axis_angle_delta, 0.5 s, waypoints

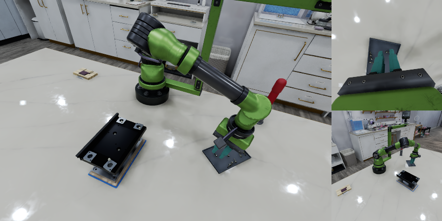R 235 367 45, -5 -13 -99, -30 -95 14, 18. Camera 607 294 500, -70 -25 -67, -38 92 6

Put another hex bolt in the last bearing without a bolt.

position: 0.1 0.2 -0.7; rotation: 0.14 0.04 0.99 32.9
